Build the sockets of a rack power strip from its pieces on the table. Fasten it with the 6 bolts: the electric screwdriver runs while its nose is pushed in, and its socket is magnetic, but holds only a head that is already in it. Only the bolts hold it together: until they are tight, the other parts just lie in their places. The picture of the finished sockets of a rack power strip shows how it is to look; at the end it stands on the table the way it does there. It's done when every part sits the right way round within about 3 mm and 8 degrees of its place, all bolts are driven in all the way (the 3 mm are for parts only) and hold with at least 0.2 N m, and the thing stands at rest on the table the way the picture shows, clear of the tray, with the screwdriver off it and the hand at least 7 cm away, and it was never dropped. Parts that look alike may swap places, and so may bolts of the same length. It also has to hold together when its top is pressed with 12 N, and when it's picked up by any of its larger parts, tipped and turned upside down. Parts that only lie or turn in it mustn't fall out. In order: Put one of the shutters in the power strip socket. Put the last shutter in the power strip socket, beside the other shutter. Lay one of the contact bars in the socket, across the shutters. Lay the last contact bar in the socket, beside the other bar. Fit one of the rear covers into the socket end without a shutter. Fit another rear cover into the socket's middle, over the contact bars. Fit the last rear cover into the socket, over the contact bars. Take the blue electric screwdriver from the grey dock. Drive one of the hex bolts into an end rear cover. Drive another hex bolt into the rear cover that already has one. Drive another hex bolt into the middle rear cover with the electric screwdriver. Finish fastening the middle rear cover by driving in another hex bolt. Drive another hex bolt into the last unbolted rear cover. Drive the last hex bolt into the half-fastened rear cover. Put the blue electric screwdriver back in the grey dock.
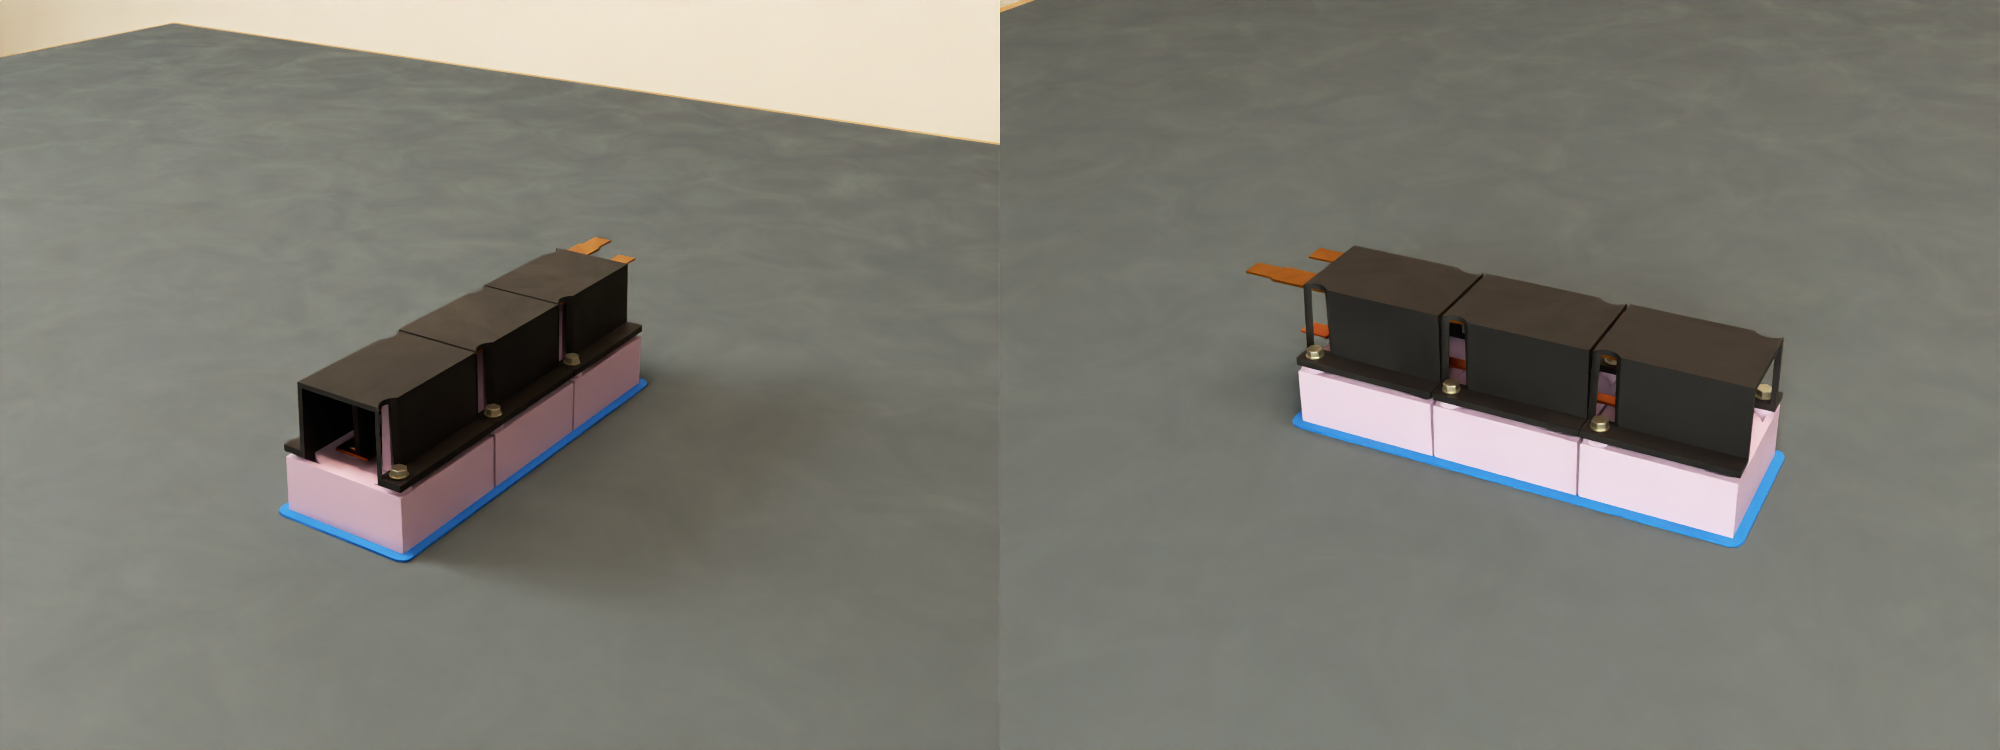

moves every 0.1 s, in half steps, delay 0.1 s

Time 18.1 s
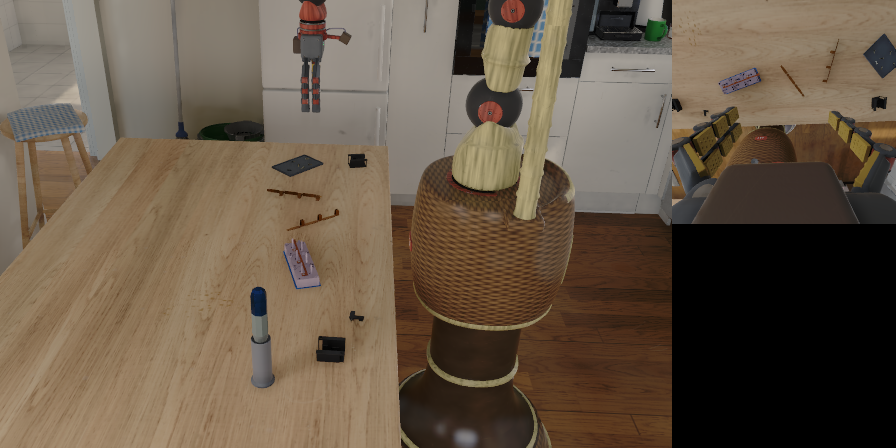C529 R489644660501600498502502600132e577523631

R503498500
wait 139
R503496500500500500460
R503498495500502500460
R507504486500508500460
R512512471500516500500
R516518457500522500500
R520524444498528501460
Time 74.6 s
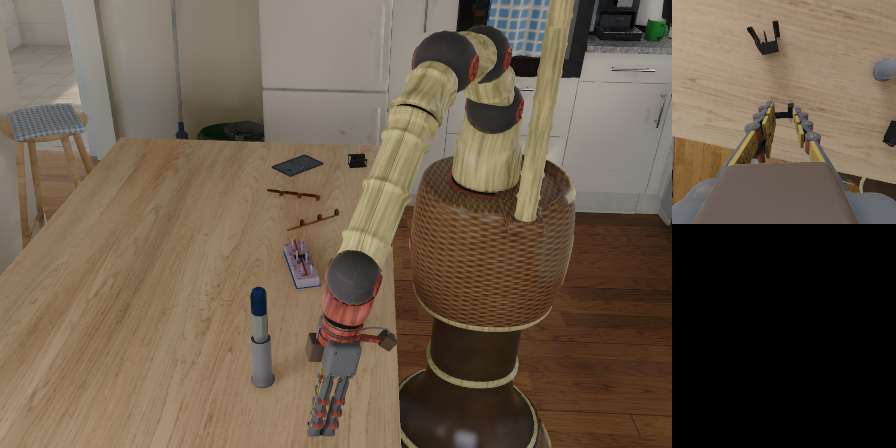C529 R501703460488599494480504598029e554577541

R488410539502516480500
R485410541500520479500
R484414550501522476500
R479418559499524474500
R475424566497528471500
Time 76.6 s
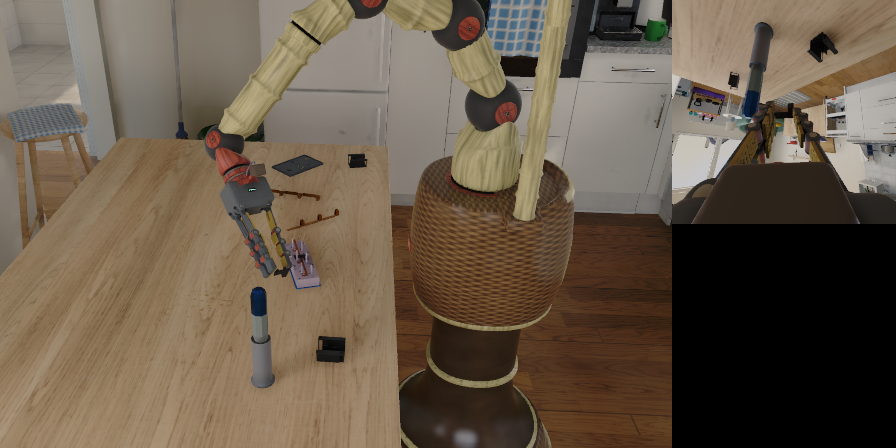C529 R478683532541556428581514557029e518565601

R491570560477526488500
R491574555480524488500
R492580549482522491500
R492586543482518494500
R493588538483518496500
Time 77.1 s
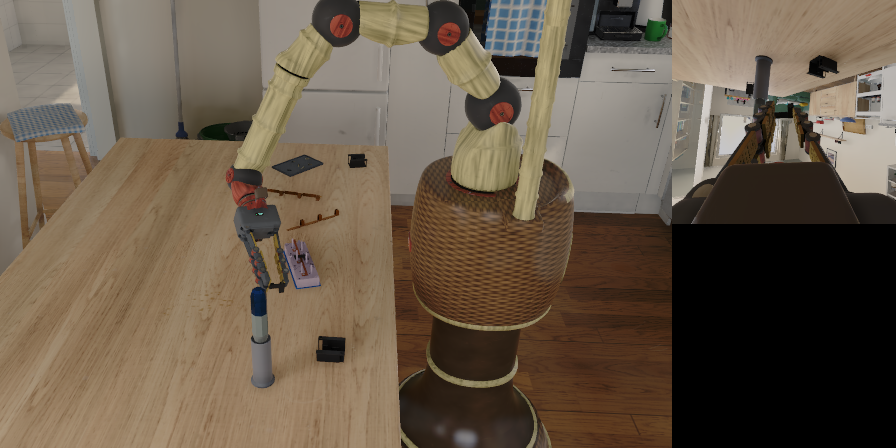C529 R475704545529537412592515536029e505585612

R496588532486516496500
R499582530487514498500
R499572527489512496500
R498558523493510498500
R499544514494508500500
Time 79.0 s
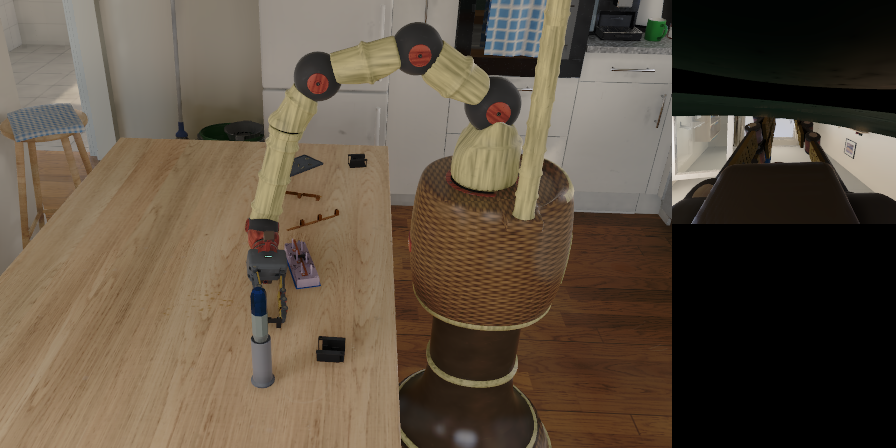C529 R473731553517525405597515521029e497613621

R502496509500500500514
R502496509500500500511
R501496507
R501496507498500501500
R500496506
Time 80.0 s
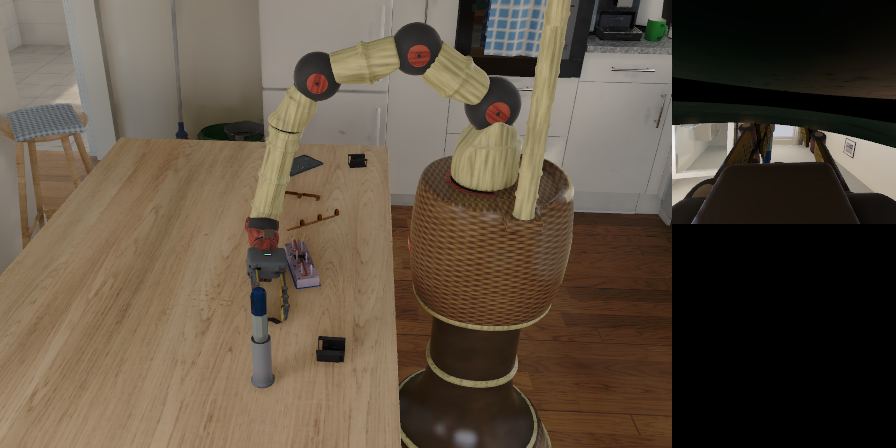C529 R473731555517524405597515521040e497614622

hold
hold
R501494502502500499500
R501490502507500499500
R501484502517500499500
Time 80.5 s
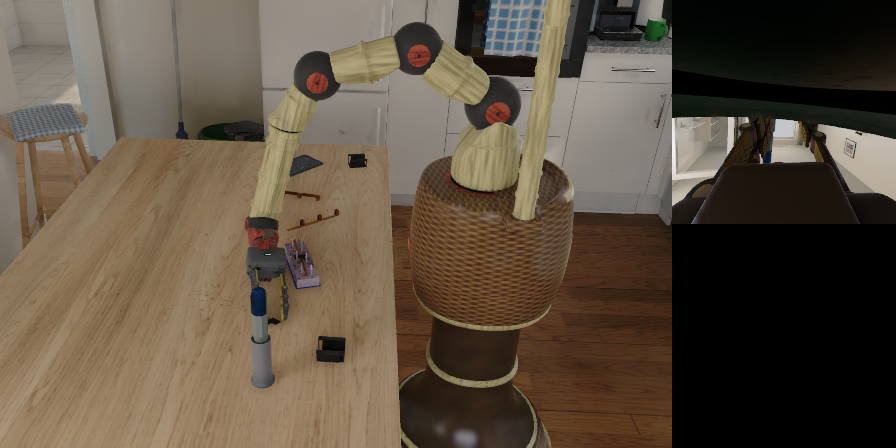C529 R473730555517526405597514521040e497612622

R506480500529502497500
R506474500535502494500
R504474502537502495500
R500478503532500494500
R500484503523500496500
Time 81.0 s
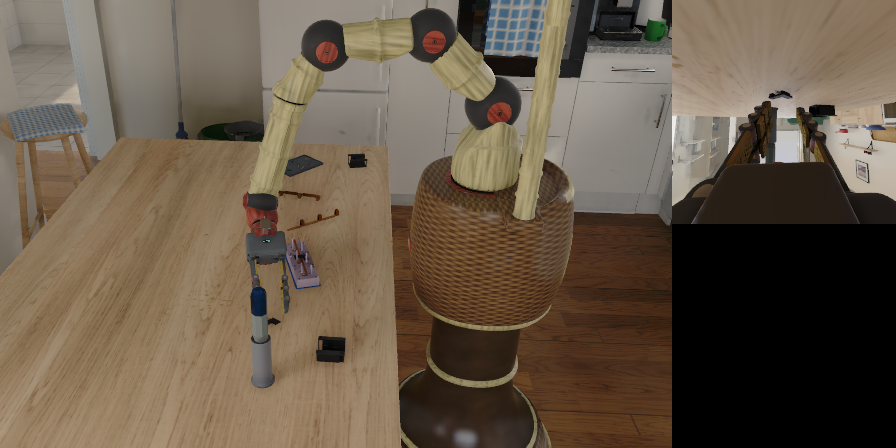C529 R473725556517552416597503522040e502592617

R500490503513500500500
R501492502506500500500
hold
hold
hold
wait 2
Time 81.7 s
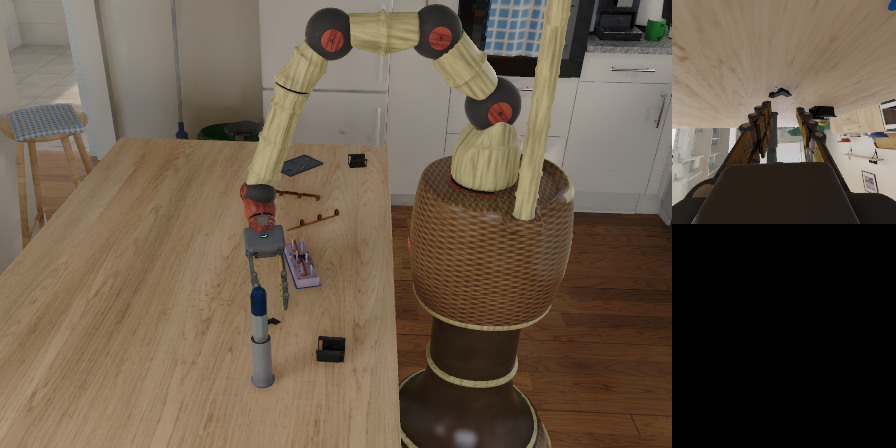C529 R473724556517557419598501522040e504588615

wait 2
R501496502500500500504
R501496502500494500500
R498496501503486500500
R497496500507472502500
R496496498510460505500
R495496497512450508500
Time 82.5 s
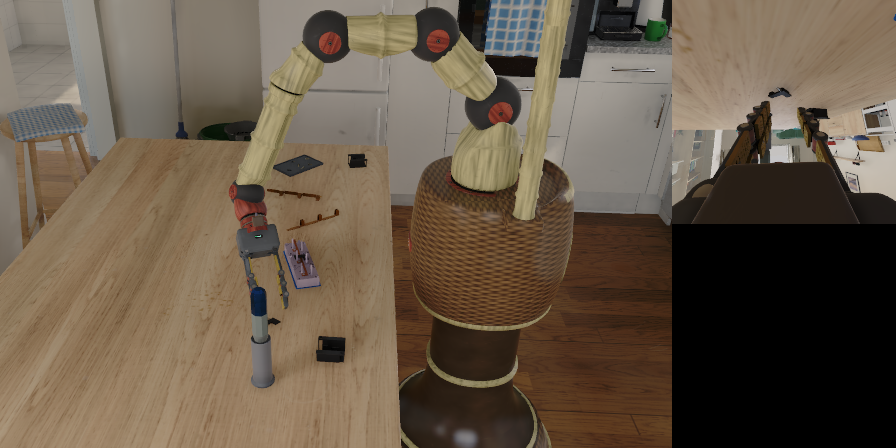C529 R472724556531560426592502540044e502590612

R496498495513440510500
R498498494515434511500
R498498491513434512500
R499496493513434515500
R502494493511432517500
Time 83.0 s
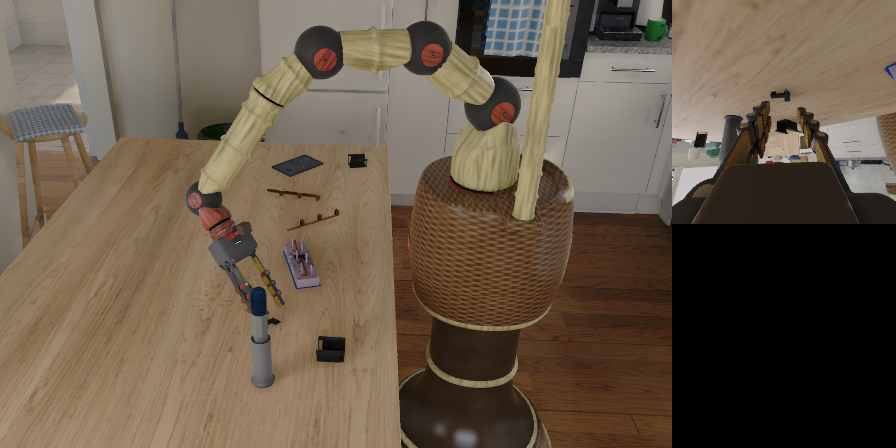C529 R470725555557572461554502584044e499595598

R502494493507430518500
R505496493506430519500
R505494493504430520500
R505494493501430520500
R506496495498428520500
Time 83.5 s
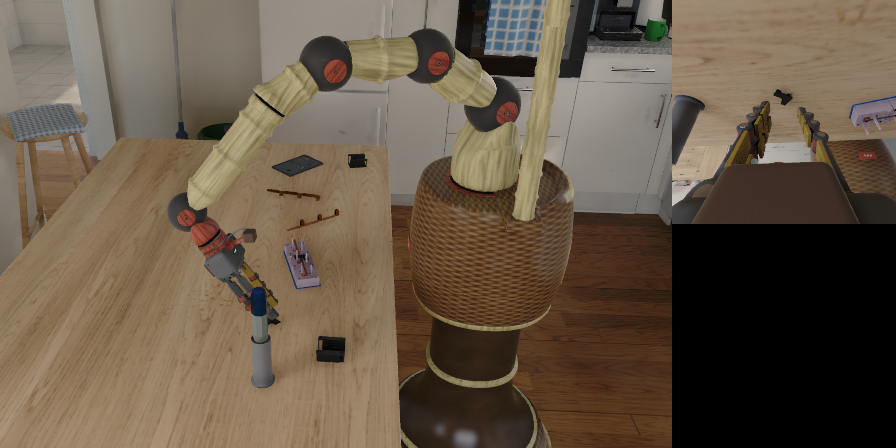C529 R469724552555583502493502600044e504594582

R507496496496426519500
R507496496493426519500
R507496496490426519500
R509498498489426517500
R508498501486424514500
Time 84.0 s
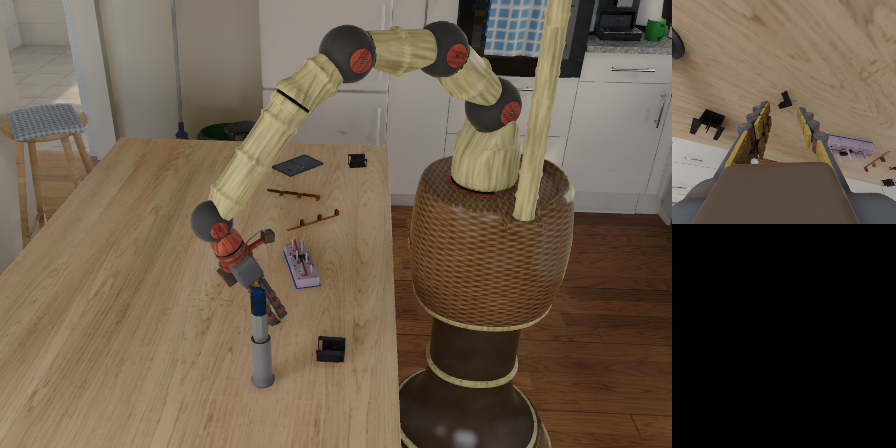C529 R470724550530592525431502573044e516585573

R506498500482424513500
R506498500481424511500
R507498502481424508500
R507496505478422505500
R505496506479422502500
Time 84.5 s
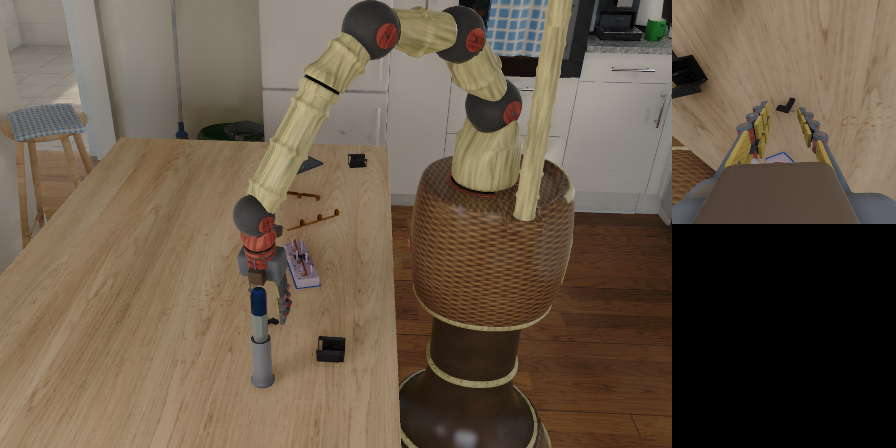C529 R471725549505598520400503509044e525573574

R505496506479422500500
R504498505481428496500
R501498504483438496500
R501498504486454496500
R501496502492468496500
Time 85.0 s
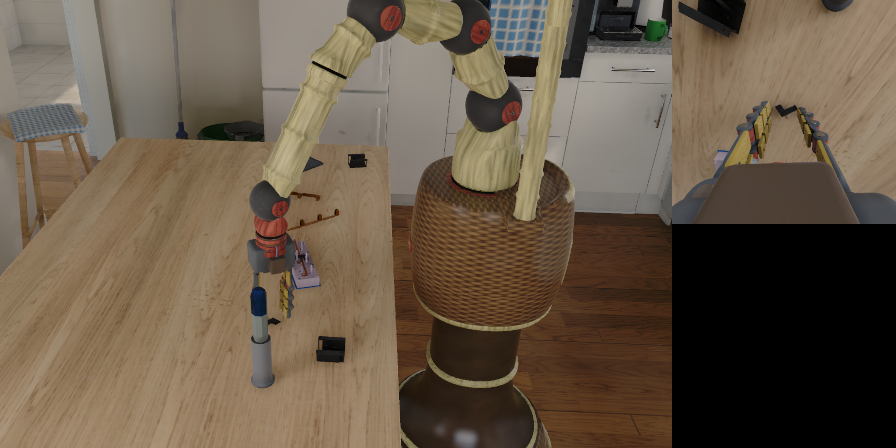C529 R472725550500600504413502451044e525569581

R501494502496484498500
hold
R503496503
hold
hold
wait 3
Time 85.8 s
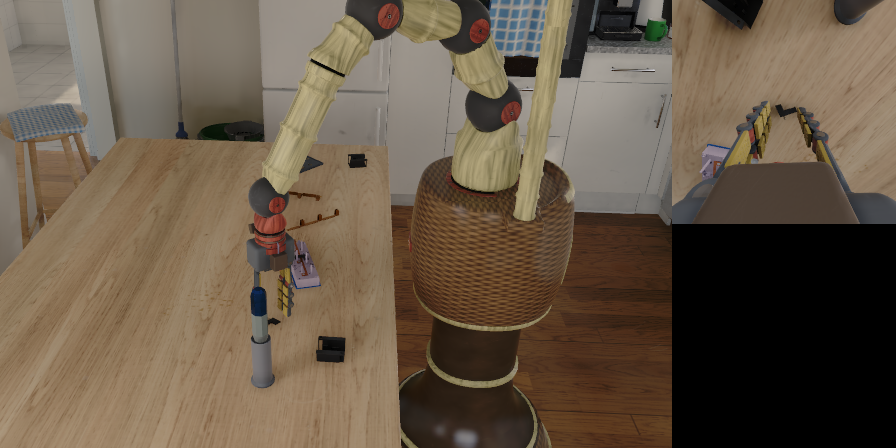C529 R472725550500600502417502445044e525568582

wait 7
R501496502500498500503
R501498502500492500500
R498502501500484500500
R497508503499474498500
R493514504499466498496
R494518502500464500500
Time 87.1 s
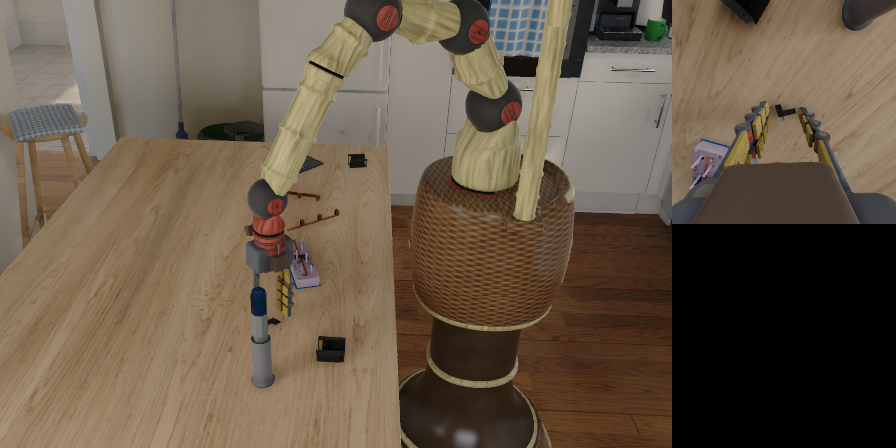C529 R472727550501600502426502433047e523571581

R497518503498470501500
R501512502498480501505
R503506503500492500490
R503502503500498500483
hold
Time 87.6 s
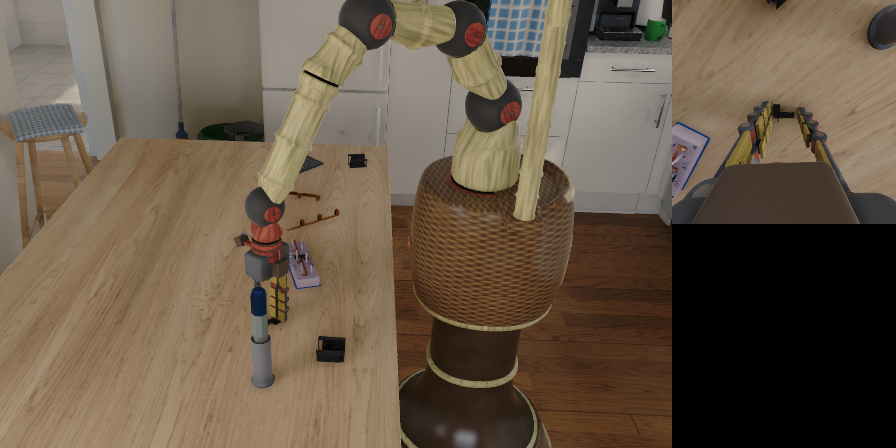C529 R471731550501600502440502420042e522573581

hold
hold
hold
hold
hold
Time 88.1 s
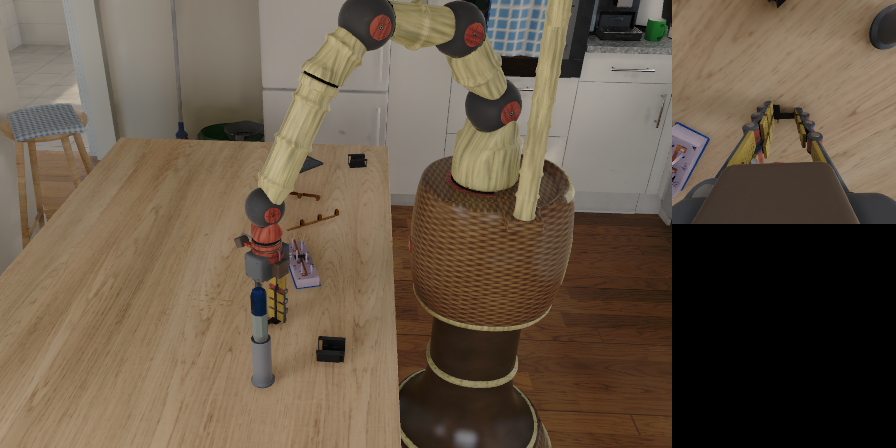C529 R471731550500600502440502420033e522573581

R503496500500502500493
R503496500500500500504
R501496502
hold
hold
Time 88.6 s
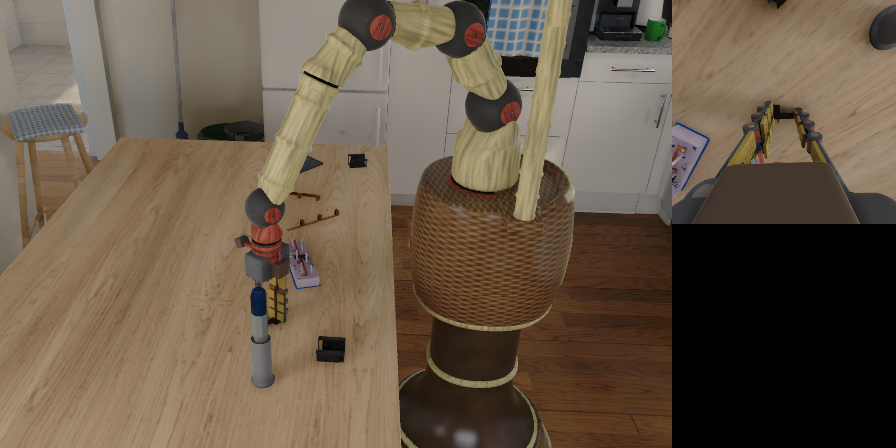C529 R471731550501600502440502420032e522573581

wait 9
R501494502
R501488502
R503482503500502500500
R502472509
R504464520500504500500
R507460539500510500500
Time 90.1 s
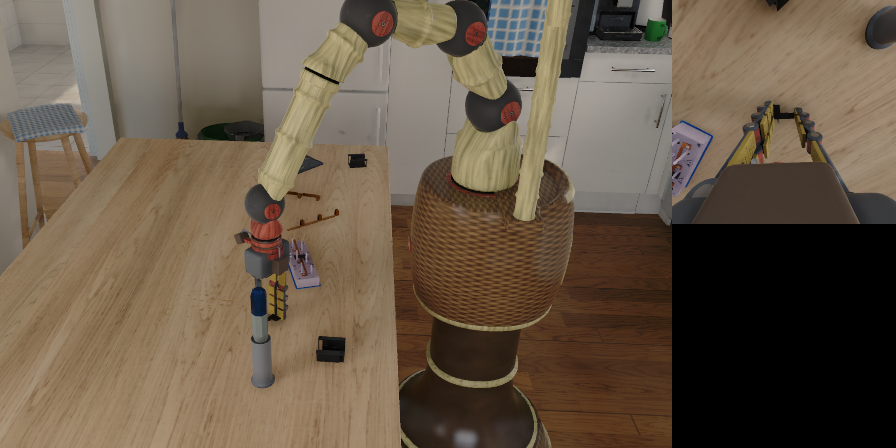C529 R471727551500600502439502421032e524569583

R509462558500514500500
R511466575500518500500
R511470585500520500500
R514476585502522499500
R513478583502522499500
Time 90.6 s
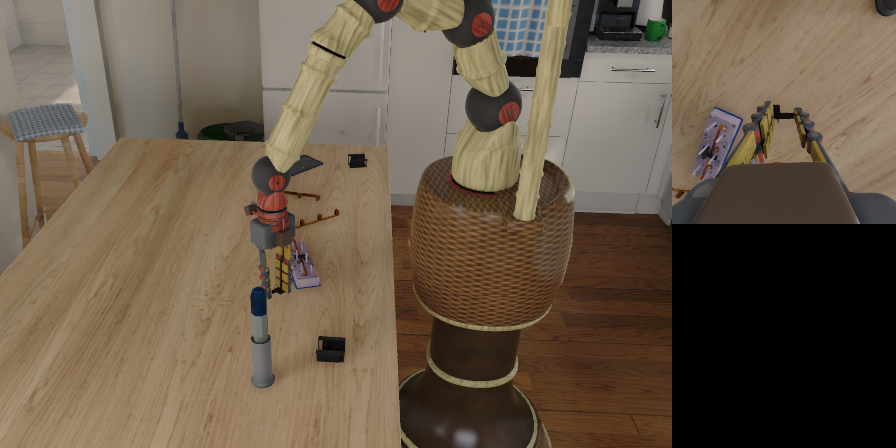C529 R473719568500600501428501431032e527560595

R514480588502522499500
R513482593502522499500
R513484593501522502500
R512486592501522502500
R512488589503524500500
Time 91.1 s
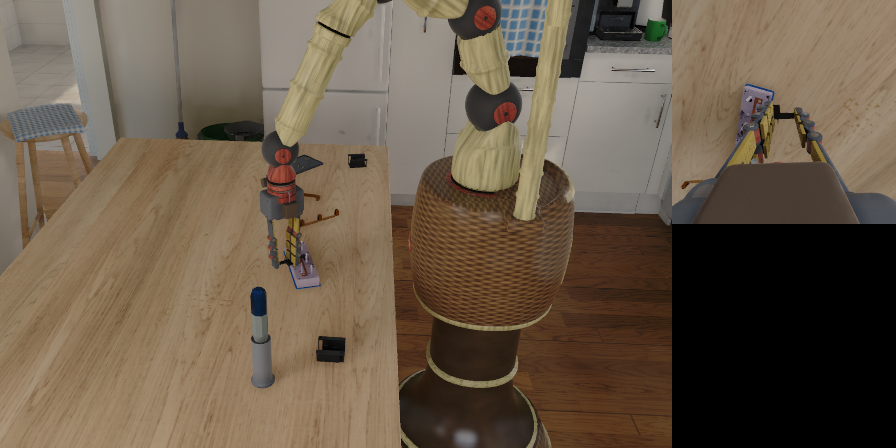C529 R476715592501600501415501447032e530554609

R511492590502524499500
R512498592502522499500
R512500592503522500500
R510502580503520500500
R510504565503516500500
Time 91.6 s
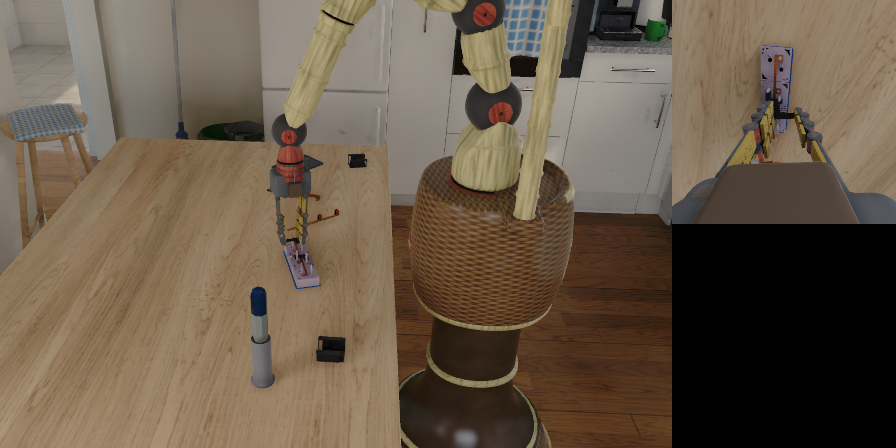C529 R478714618501600501405501468032e531553622

R509504545502512499500
R505502527
R503500513501502502500
hold
hold
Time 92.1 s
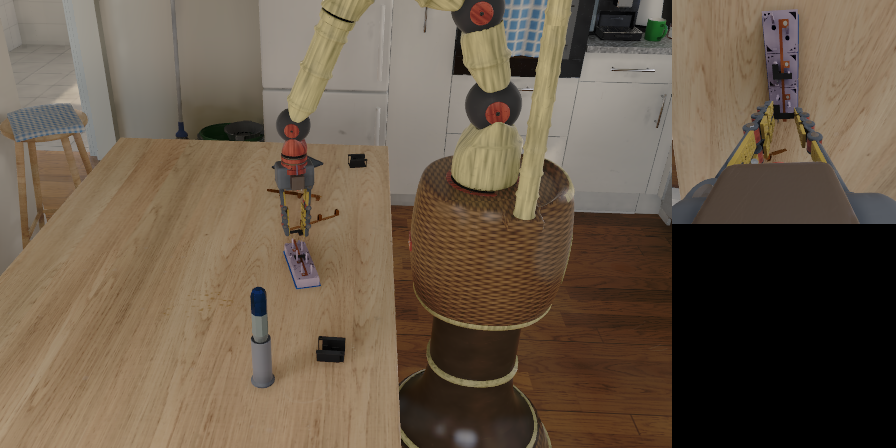C529 R480715624501600502404502473032e530553625

hold
hold
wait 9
R501500502
R501502502
R501508502
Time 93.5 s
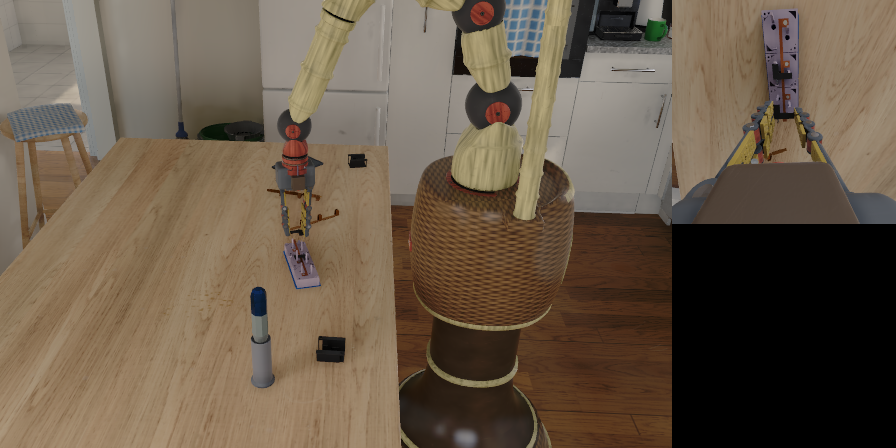C529 R479716624501600502404502473032e530553625

R501512502
R501518502499498498500
R501518502
R503516500498500501500
R503512500
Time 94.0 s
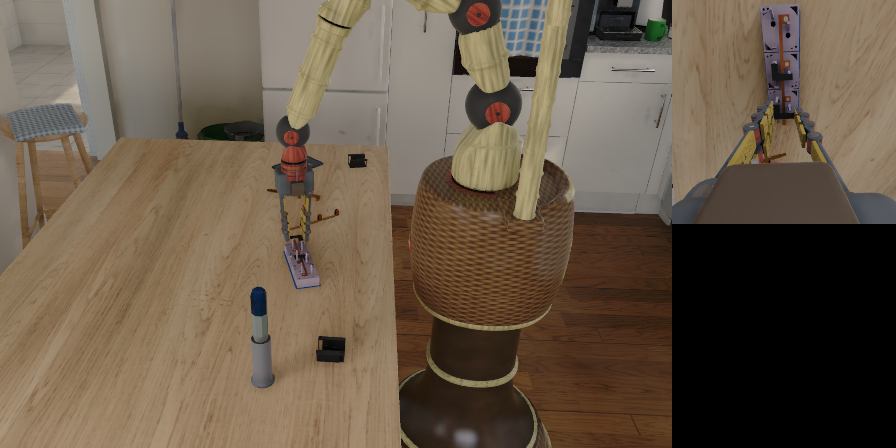C529 R479721624502600501404502473032e527557625

R503508500
R503506500
hold
hold
hold
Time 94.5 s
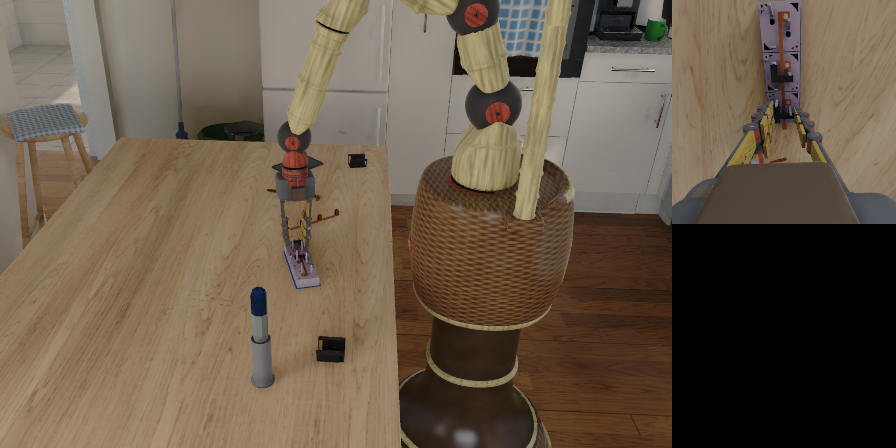C529 R479723624501600501404501473032e526558625

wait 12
R501500502
R501502502
R501504502
hold
R501502502
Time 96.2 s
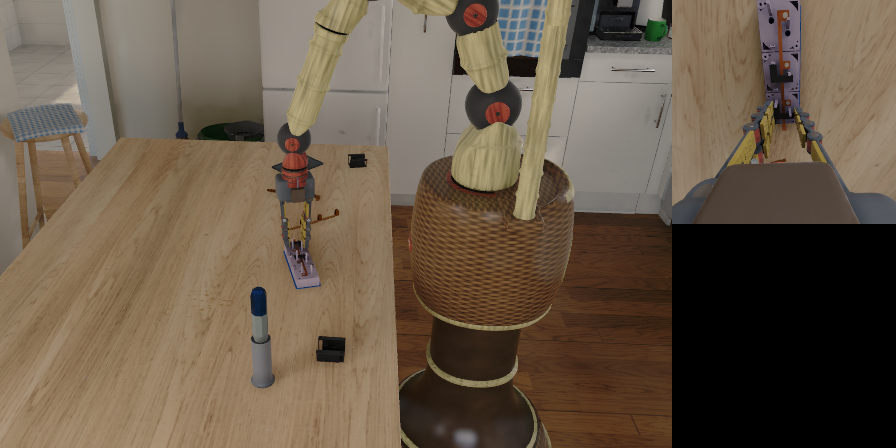C529 R479724624501600501404502473032e525559625

R501502502
R501502502
R501500502
hold
hold
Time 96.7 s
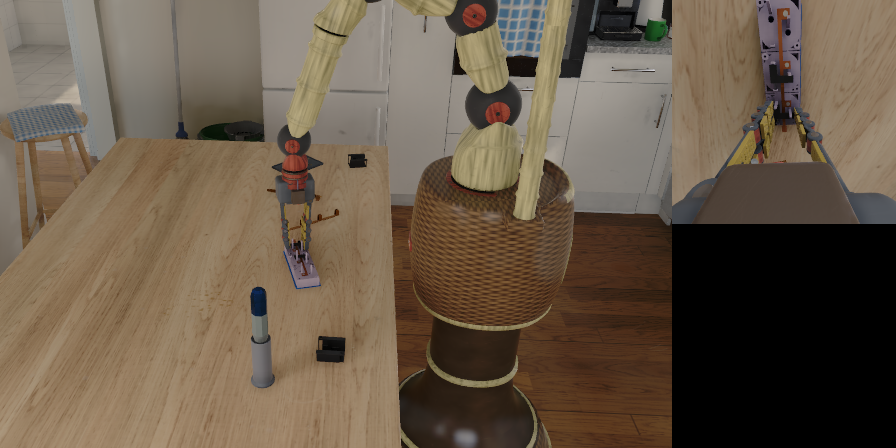C529 R479725624501600501404502473032e524560625

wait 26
R501498502
hold
hold
hold
hold
hold
hold
hold
hold
hold
hold
hold
hold
hold
hold
R501498502500500500514
R501498502500500500506
hold
hold
hold
hold
R503494500
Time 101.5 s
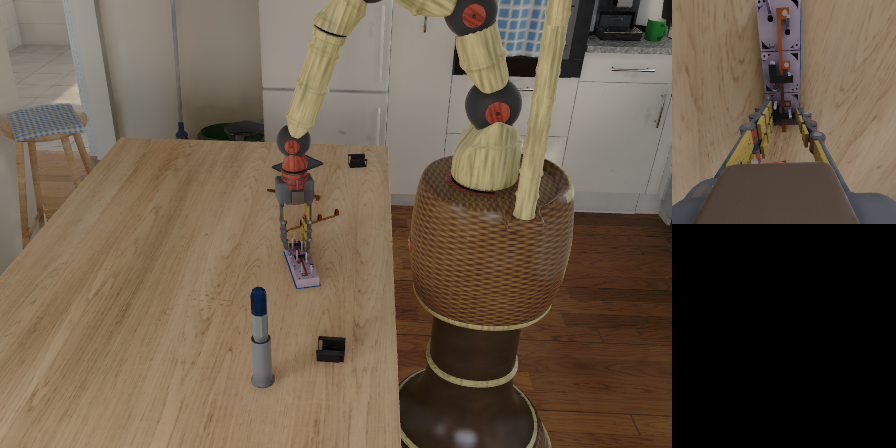C529 R479725624502600501404502473038e524560625

R504490502
R504484502
R504476502
R504470502
R503466503
